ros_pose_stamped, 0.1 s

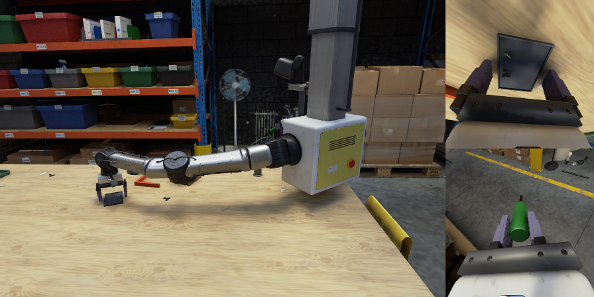R 610 -313 146, 89 8 -44, 8 -100 -1, 30. L 467 777 22, -1 0 -100, 21 98 0, 94. Base. Camera -744 931 583, 82 -49 -31, -52 -85 -3
right_pose: {position: {x: 0.6101, y: -0.3132, z: 0.1457}, orientation: {x: -0.849, y: -0.032, z: -0.528, w: 0.024}}
right_gripper: {position: 0.0300}
left_pose: {position: {x: 0.4672, y: 0.7770, z: 0.0218}, orientation: {x: -0.104, y: -0.995, z: -0.002, w: 0.003}}
left_gripper: {position: 0.0940}
base: {forward: 0.0000, left: 0.0000, turn_left: 0.000}

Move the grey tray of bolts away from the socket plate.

right_pose: {position: {x: 0.6103, y: -0.3133, z: 0.1465}, orientation: {x: -0.847, y: -0.032, z: -0.530, w: 0.024}}
right_gripper: {position: 0.0004}
left_pose: {position: {x: 0.4679, y: 0.7770, z: 0.0142}, orientation: {x: -0.104, y: -0.995, z: -0.002, w: 0.002}}
base: {forward: 0.0001, left: -0.0001, turn_left: 0.000}
